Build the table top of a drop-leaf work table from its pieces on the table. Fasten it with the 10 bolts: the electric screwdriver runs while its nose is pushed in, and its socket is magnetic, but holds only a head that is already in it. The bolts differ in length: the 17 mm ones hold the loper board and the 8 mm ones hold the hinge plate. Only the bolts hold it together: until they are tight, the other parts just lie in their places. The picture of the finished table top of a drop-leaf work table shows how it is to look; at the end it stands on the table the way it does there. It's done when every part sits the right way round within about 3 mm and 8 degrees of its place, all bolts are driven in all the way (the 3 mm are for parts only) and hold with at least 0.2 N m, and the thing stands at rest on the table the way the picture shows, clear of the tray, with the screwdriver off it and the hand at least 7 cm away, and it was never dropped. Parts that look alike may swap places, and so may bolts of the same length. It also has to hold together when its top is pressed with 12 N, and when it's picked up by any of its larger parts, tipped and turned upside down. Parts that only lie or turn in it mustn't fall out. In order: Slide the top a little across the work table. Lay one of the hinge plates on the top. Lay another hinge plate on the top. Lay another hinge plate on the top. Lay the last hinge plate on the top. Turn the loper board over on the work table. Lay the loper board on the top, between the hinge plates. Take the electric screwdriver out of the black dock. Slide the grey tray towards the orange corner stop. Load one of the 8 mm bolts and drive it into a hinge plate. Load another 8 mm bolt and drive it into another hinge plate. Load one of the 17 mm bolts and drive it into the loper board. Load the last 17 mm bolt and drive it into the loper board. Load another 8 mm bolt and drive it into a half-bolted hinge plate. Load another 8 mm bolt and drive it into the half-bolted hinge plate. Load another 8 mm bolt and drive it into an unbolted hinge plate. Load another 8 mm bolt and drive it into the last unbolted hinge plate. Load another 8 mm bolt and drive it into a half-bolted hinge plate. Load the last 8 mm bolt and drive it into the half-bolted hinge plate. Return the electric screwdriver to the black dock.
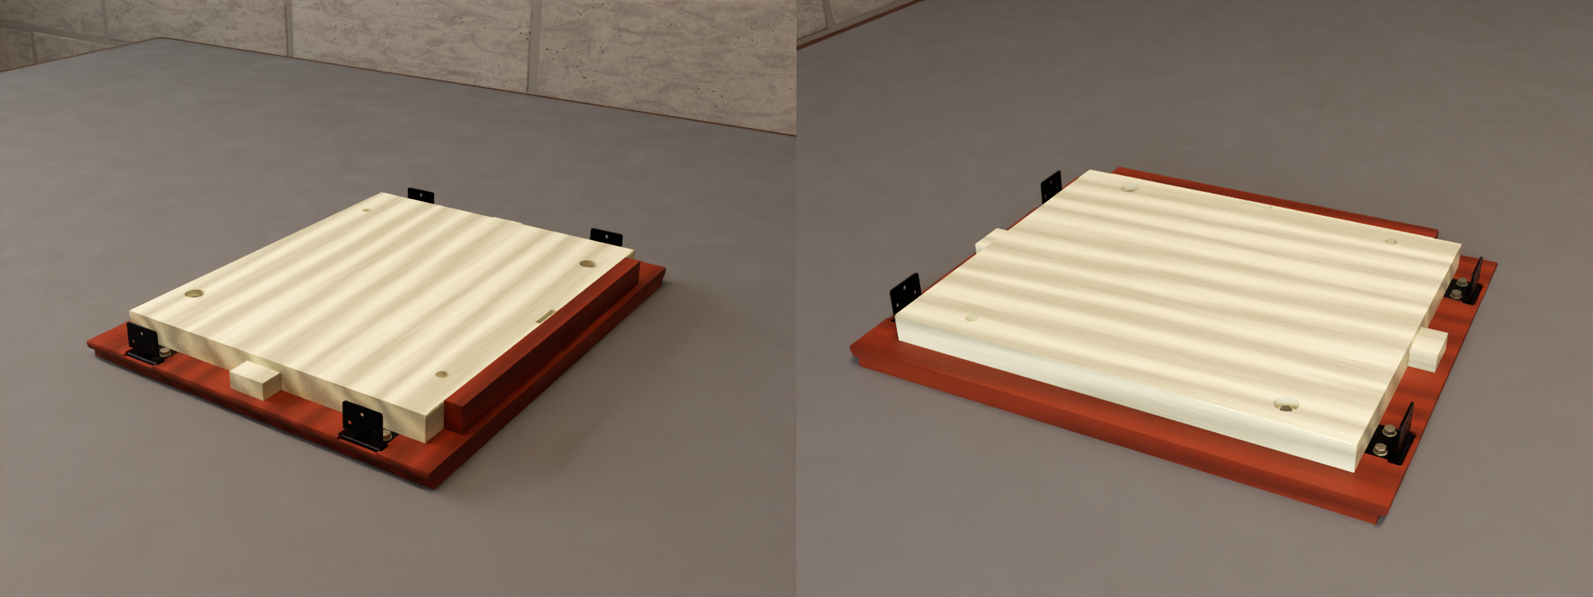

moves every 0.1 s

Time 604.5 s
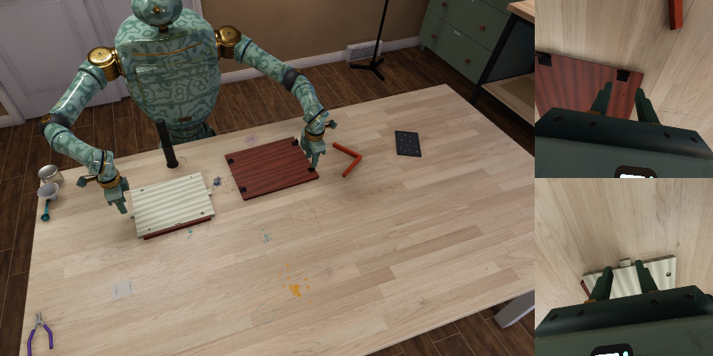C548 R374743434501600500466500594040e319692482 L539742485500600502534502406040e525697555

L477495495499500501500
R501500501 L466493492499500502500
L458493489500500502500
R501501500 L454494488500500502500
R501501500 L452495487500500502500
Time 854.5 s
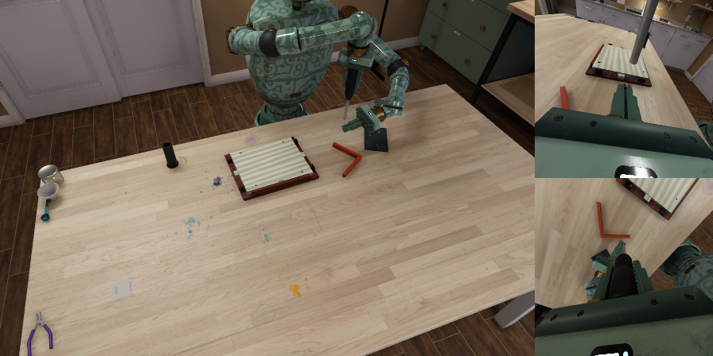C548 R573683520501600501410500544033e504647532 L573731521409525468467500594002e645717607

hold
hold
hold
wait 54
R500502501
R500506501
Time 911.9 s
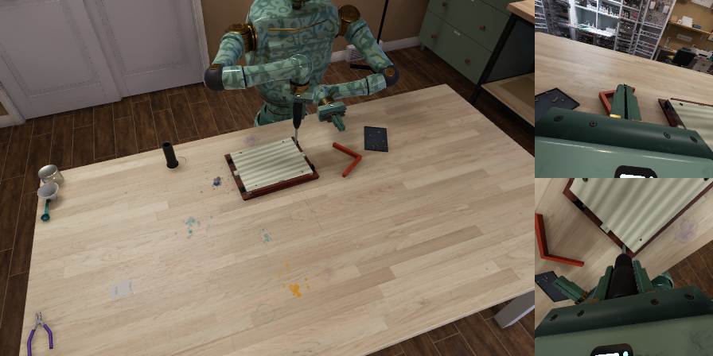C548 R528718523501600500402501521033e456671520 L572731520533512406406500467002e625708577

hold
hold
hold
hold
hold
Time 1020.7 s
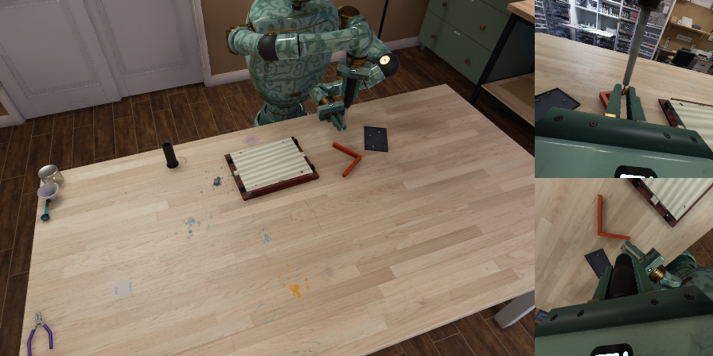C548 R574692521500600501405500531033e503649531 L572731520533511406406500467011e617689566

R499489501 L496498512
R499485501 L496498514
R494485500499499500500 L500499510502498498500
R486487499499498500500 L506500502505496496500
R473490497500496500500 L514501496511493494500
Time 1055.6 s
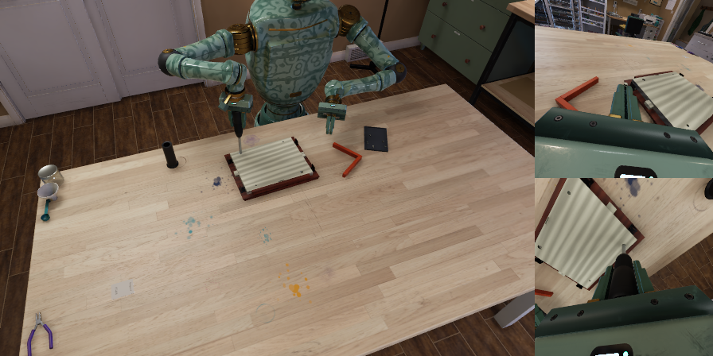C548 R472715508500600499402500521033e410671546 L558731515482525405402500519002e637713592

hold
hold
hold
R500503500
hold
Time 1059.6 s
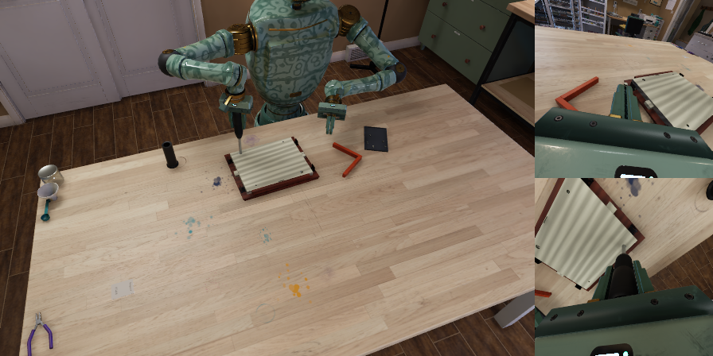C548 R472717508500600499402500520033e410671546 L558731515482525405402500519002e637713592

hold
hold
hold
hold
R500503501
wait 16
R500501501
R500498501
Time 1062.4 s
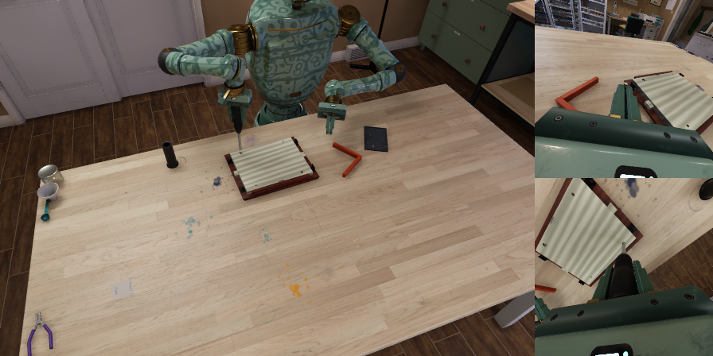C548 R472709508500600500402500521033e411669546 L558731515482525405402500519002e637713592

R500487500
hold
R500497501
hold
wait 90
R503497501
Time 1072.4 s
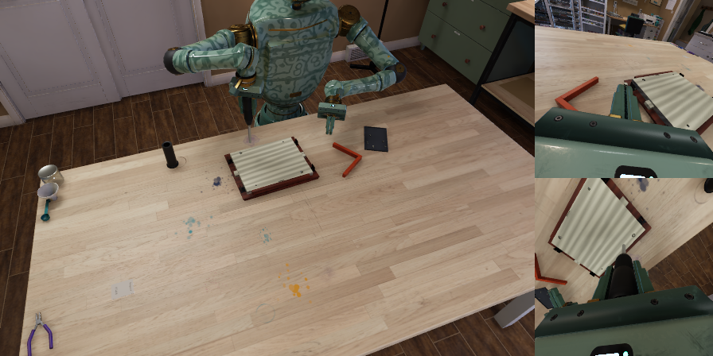C548 R484700509500600500403500523033e420664537 L558731515482525405402500519002e637713592

R544478504500502499500
R544477505500502499500
R545477504500502500500
R545477504500502500500
R544478504
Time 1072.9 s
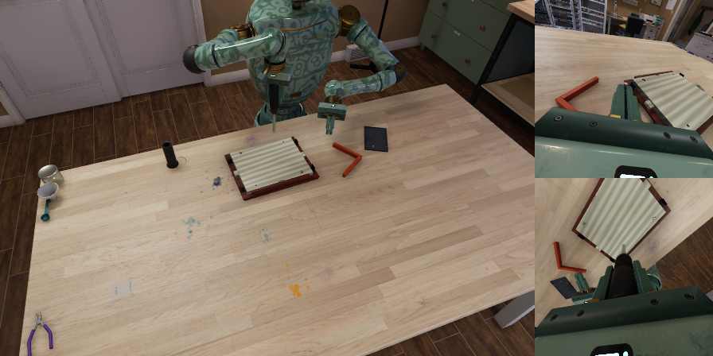C548 R508689511500600501404500527033e441656527 L558731515482525405402500519002e637713592

R543478505500502499500
R544480505
R545483505499502499500
R545489505499502500500
R546495504500502500500
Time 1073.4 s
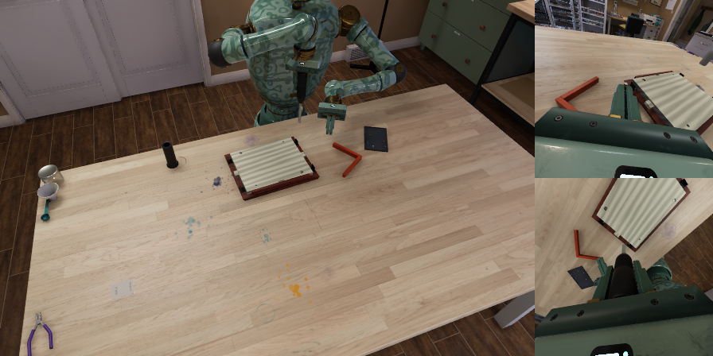C548 R532680513500600501405500530033e464649523 L558731515482525405402500519002e637713592

R547500504
R547502503499501499500
R543503503499501499500
R538505503500501499500
R526506502
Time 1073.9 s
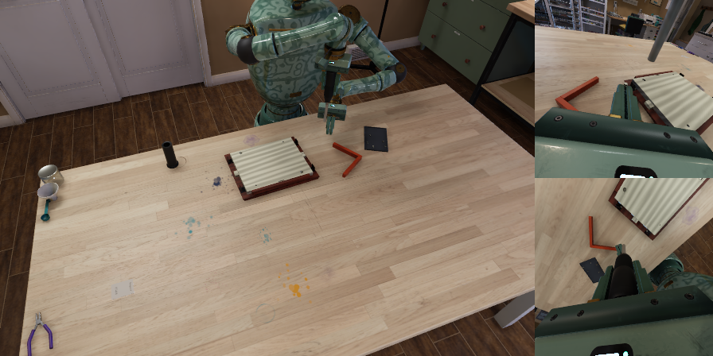C548 R555681515500600501405500532033e487648525 L558731515482525405402500519002e637713592

R513506501
R504504500
hold
R500499500
hold
hold
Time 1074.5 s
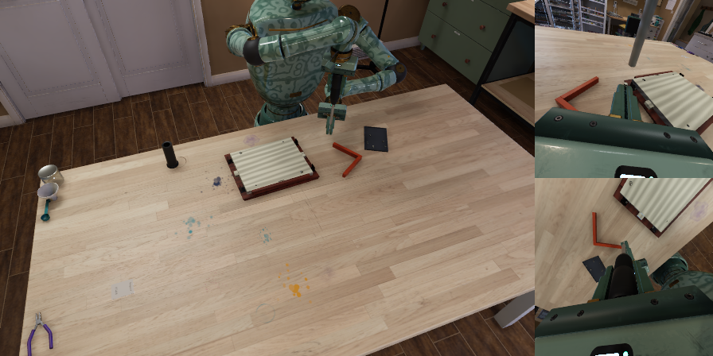C548 R559684515501600501405500532033e490650526 L558731515482525405402500519002e637713592

hold
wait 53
R500501501
R500505500
R500510500
R499513500
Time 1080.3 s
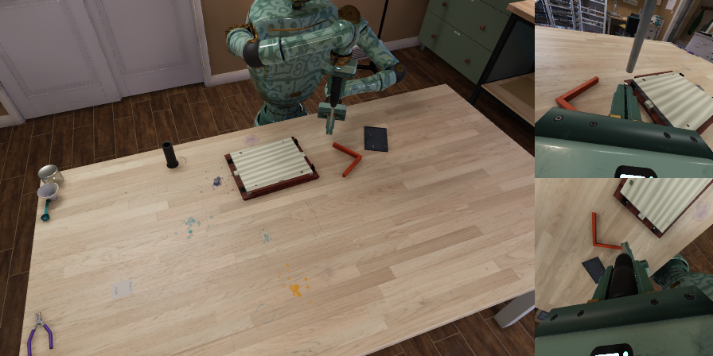C548 R559687515501600501405500532033e490651525 L558731515482525405402500519002e637713592

R499513501
R500509501
R500505501
R500503501
R500502501
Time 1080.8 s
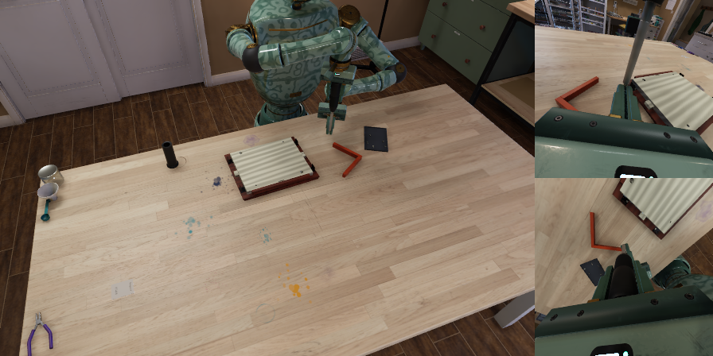C548 R559692515501600501405500532033e489655524 L558731515482525405402500519002e637713592

L500499501
R500500501
R500499500
R500499500
R500499502
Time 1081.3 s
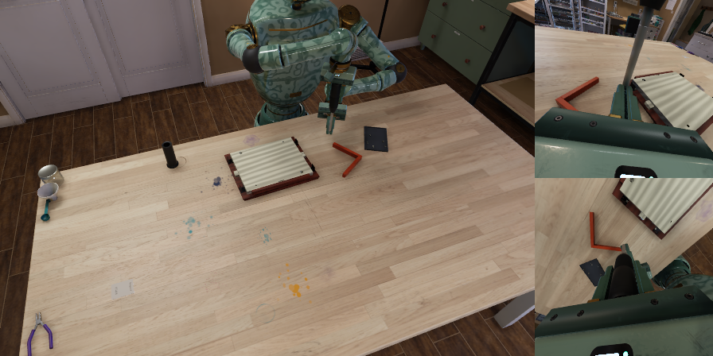C548 R559692514501600501405500532033e489656524 L558731515482525405402500519002e637713592

R499498502499497500500
R498498501499493500500 L499499501
R498499500500501500500
R500499500500513500500
R500499501500509500500
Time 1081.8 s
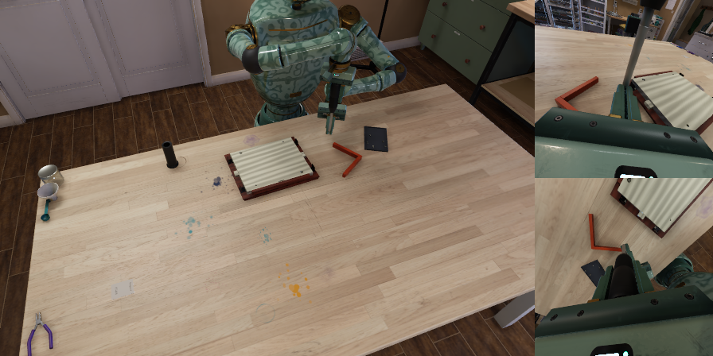C548 R559692515501600501407500538033e489656523 L558731515482526405402500519002e637713592

R500499501499497500500
R500498501500494500500
hold
hold
hold
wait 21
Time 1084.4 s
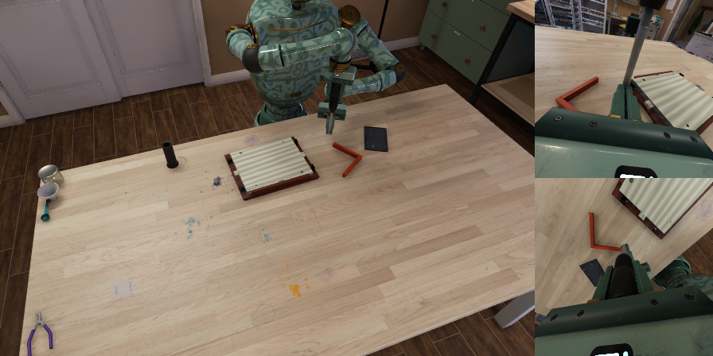C548 R559692515501600501405500533033e489655524 L558731515482525405402500519002e637713592

L500500501500500500515
L500500501500500500509
hold
R499498500
hold
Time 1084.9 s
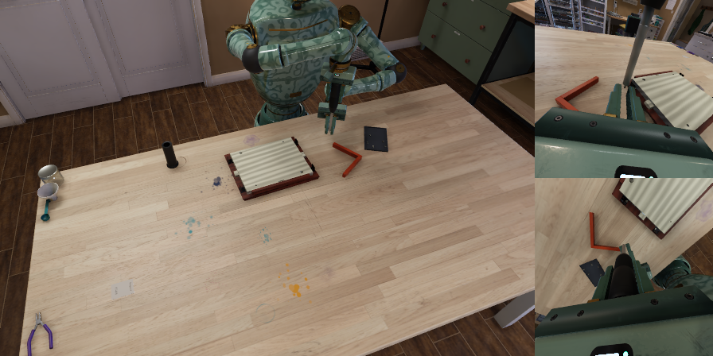C548 R559692515501600501405500533033e489655524 L558731515482526405402500519011e637713592

hold
hold
hold
hold
hold
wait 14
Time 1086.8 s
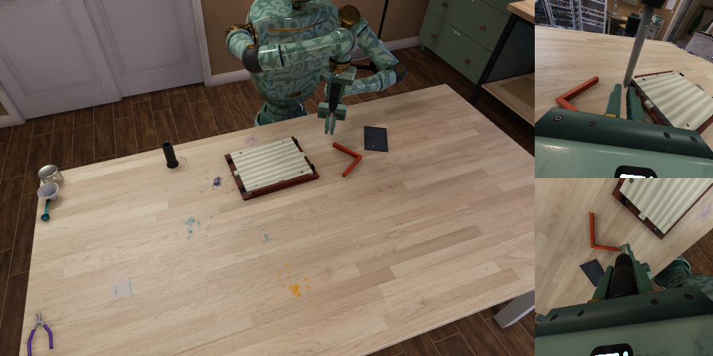C548 R559692515501600501405500533033e489655524 L558731515482526405402500519011e637713592

hold
hold
hold
hold
hold
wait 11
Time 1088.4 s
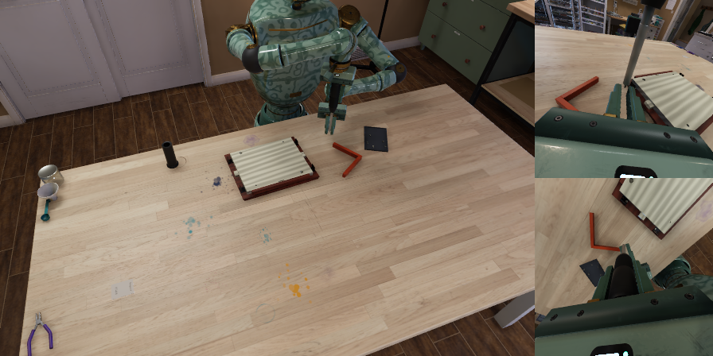C548 R559692515501600501405500533033e489655524 L558731515482526405402500519011e637713592

hold
hold
hold
hold
hold
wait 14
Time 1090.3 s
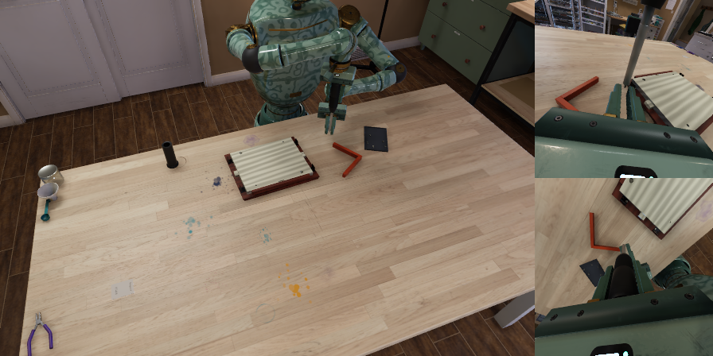C548 R559692515501600501405500533033e489655524 L558731515482526405402500519011e637713592

hold
hold
hold
hold
hold
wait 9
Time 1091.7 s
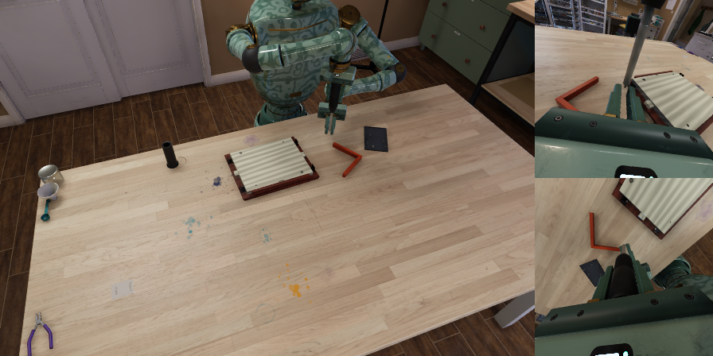C548 R559692515501600501405500533033e489655524 L558731515482526405402500519011e637713592

R500497501 L500499502
R500495501 L501498505
R500492501 L502496510
R500488501 L502495514
R498485499 L503497513501499500500
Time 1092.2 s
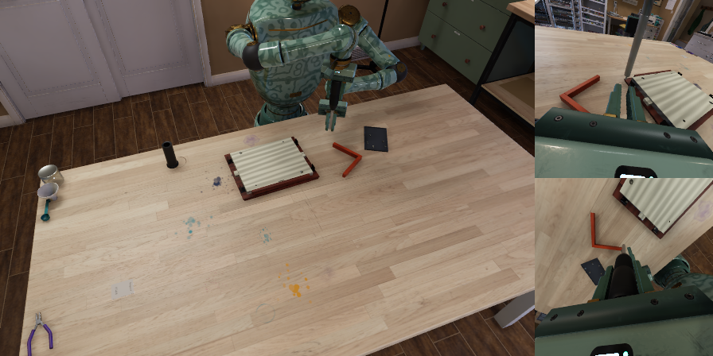C548 R559689515501600501405500532033e490653524 L559730520482526405402500519011e639713594

R496485495499499500500 L505499507504496502500
R492488488499497500500 L510501502508492506500
R486493478500494500500 L516503501513488509500
R482498471500493500500 L520505503516484511500
R480505468500494500500 L522506504518481513500
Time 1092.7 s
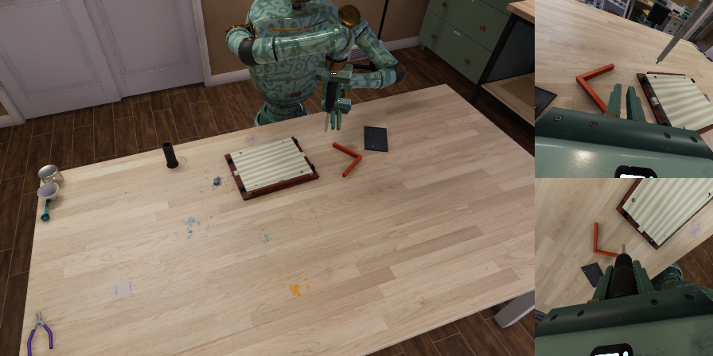C548 R553686504500600501403500524033e486650525 L567732521496543410401484497011e638715596

R480514469499495500500 L524507506518479514500
R482524471 L525507509518478514500
R484530475 L525507512518478513500e494507499
R485532477500500500500 L525507513517478513500
R487531480 L525508513517477513500
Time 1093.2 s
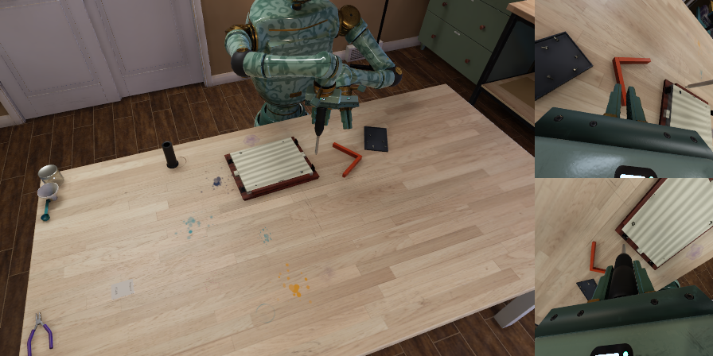C548 R544701489501600500402500521033e480657521 L580736526512571431418468453011e635720596

R491527487 L524508512516476513500
R495521493 L524507511516475513500
R498514498 L524507511516475513500
R499507501 L524507511516476513500
L524507511516476513500
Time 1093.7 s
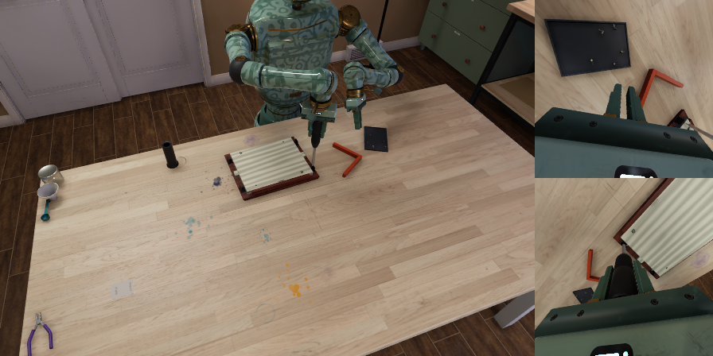C548 R542710486500600500402500521033e478664520 L593740532516591462456472415011e637718596

L524507511516475512500
L523507511516475512500
L521507511516477513500
L520508511515478512500
L518506509512482510500
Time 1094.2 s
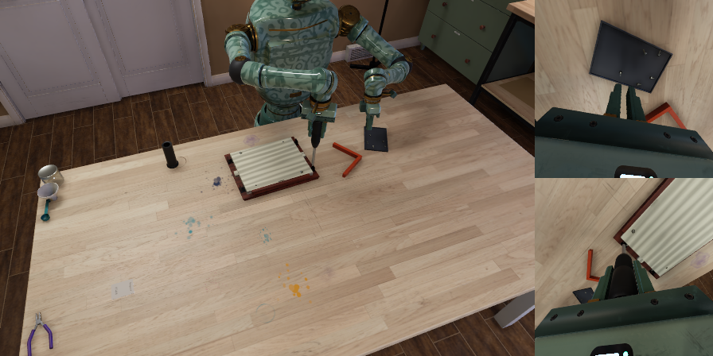C548 R542710486500600500402500521033e478664520 L605745537504600494501494400011e644709597

L512504507509487507500
L507502504505493504500
L503501502502497502500
hold
hold
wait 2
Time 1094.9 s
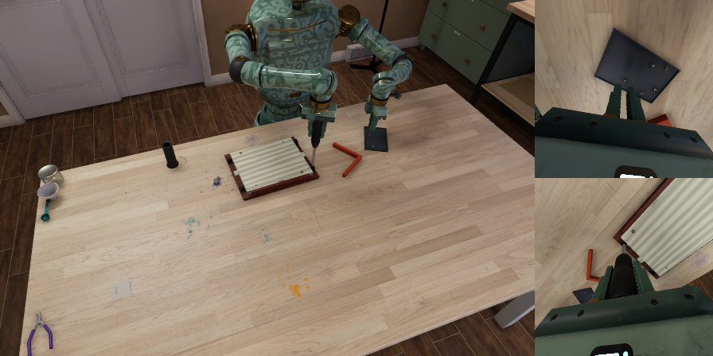C548 R542710486500600500402500521033e478664520 L608746538499600501510501401011e646707599

hold
hold
hold
hold
hold
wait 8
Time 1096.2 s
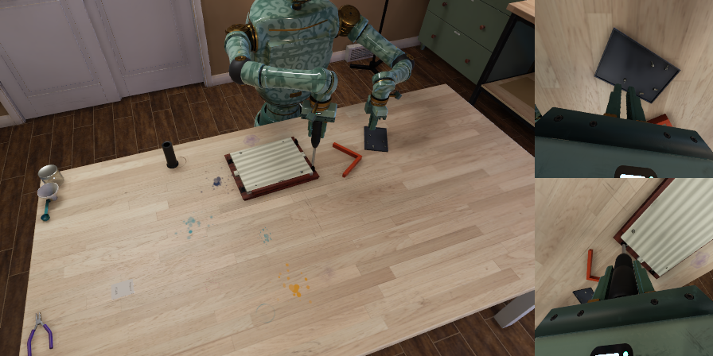C548 R542710486500600500402500521033e478664520 L608746538499600501510501401011e646707599

hold
hold
hold
hold
hold
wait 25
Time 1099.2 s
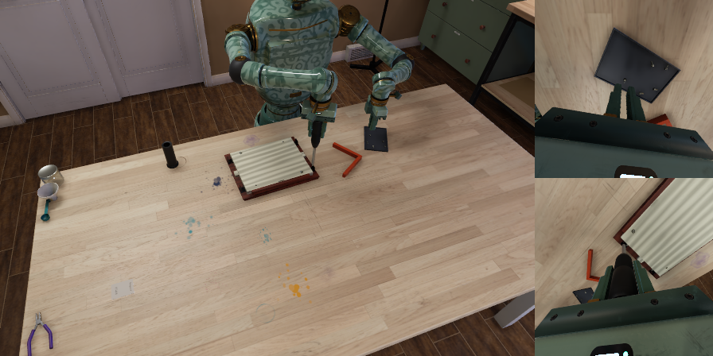C548 R542710486500600500402500521033e478664520 L608746538499600501510501401011e646707599

hold
hold
hold
hold
hold
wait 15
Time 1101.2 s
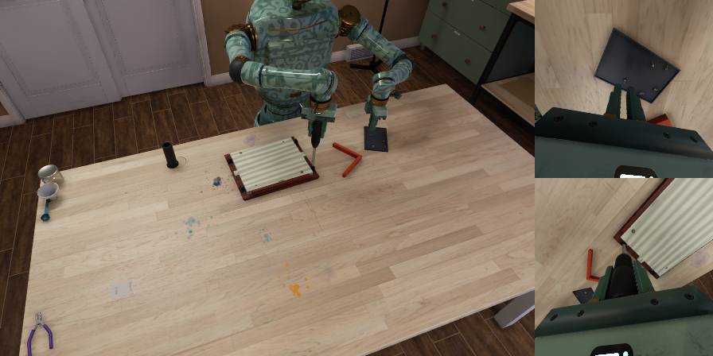C548 R542710486500600500402500521033e478664520 L608746538499600501510501401011e646707599

hold
hold
hold
hold
hold
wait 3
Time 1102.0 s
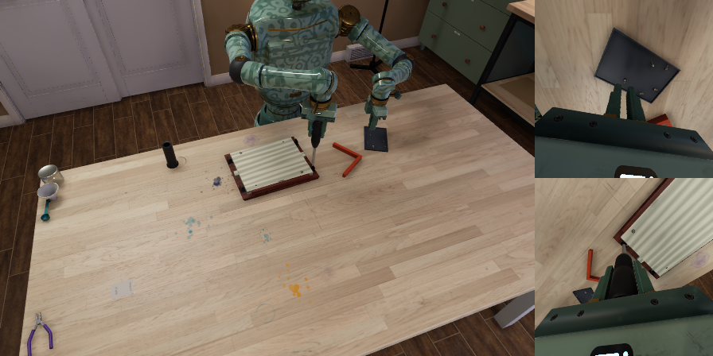C548 R542710486500600500402500521033e478664520 L608746538499600501510501401011e646707599

hold
hold
hold
hold
hold
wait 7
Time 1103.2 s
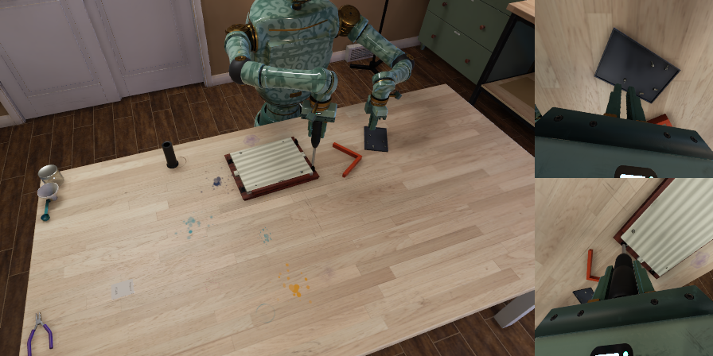C548 R542710486500600500402500521033e478664520 L608746538499600501510501401011e646707599

hold
hold
hold
hold
hold
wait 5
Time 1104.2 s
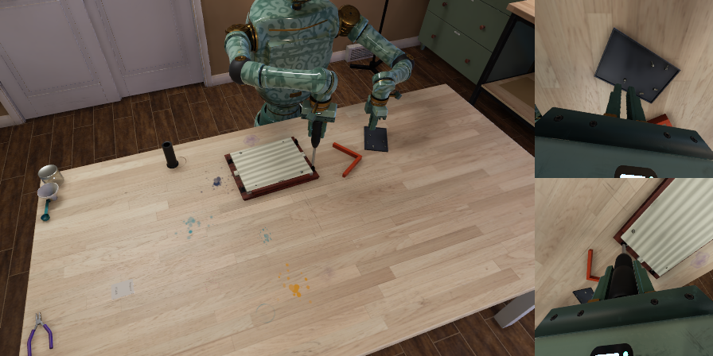C548 R542710486500600500402500521033e478664520 L608746538499600501510501401011e646707599

hold
hold
hold
hold
hold
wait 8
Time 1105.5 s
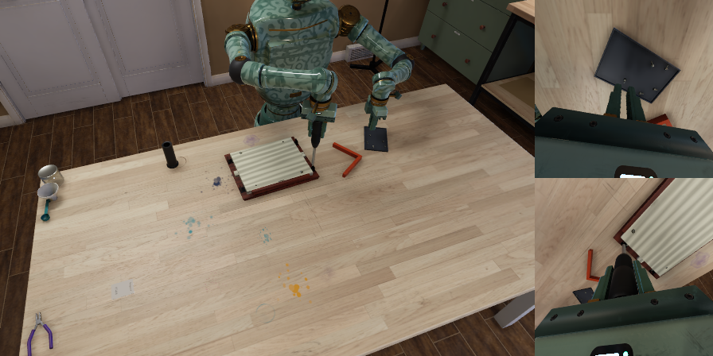C548 R542710486500600500402500521033e478664520 L608746538499600501510501401011e646707599

hold
hold
hold
hold
hold
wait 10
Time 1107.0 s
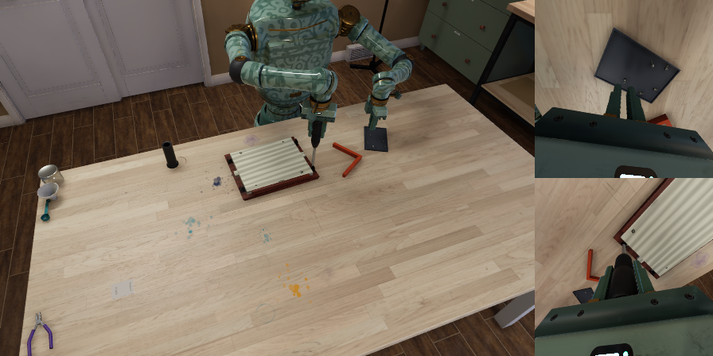C548 R542710486500600500402500521033e478664520 L608746538499600501510501401011e646707599

hold
hold
hold
hold
hold
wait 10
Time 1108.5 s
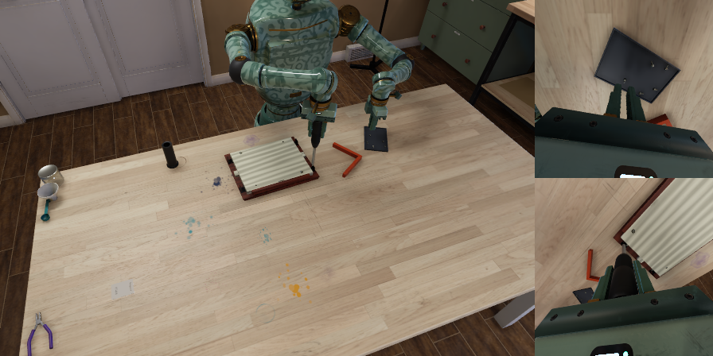C548 R542710486500600500402500521033e478664520 L608746538499600501510501401011e646707599

hold
hold
hold
hold
hold
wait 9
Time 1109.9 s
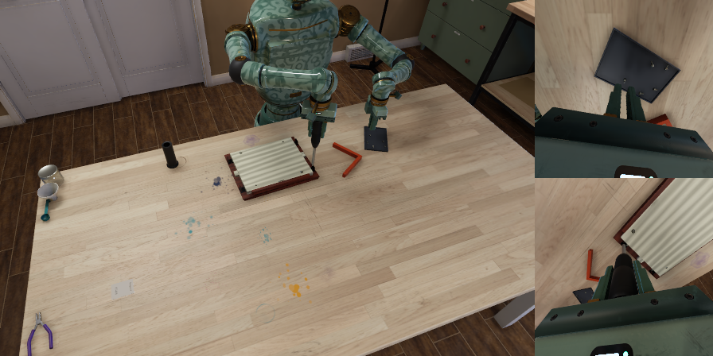C548 R542710486500600500402500521033e478664520 L608746538499600501510501401011e646707599

hold
hold
hold
hold
hold
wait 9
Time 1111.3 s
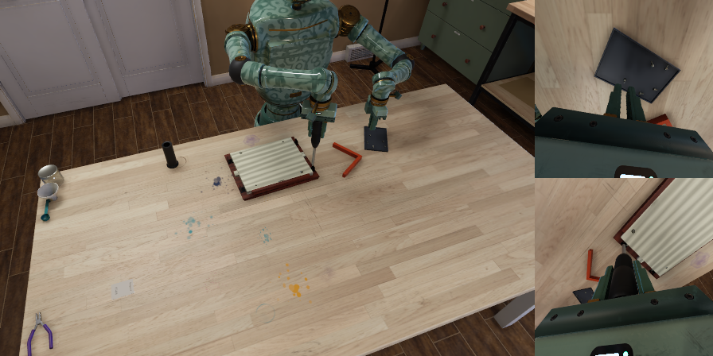C548 R542710486500600500402500521033e478664520 L608746538499600501510501401011e646707599

hold
hold
hold
hold
hold
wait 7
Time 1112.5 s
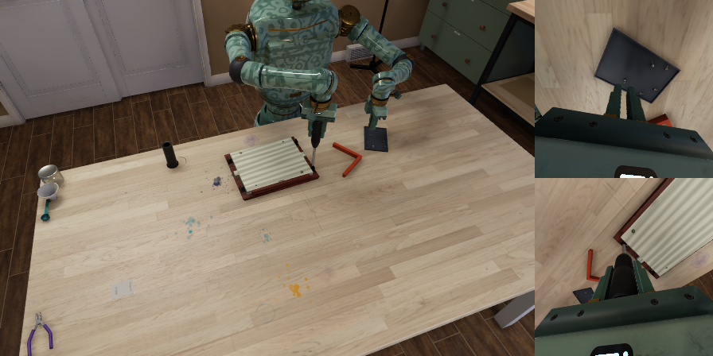C548 R542710486500600500402500521033e478664520 L608746538499600501510501401011e646707599

hold
hold
hold
hold
hold
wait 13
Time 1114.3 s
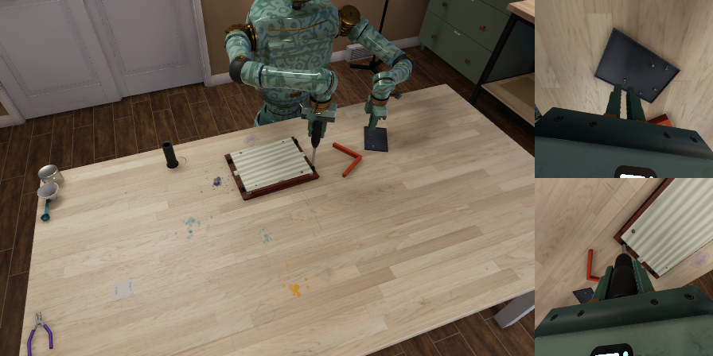C548 R542710486500600500402500521033e478664520 L608746538499600501510501401011e646707599

hold
hold
hold
hold
hold
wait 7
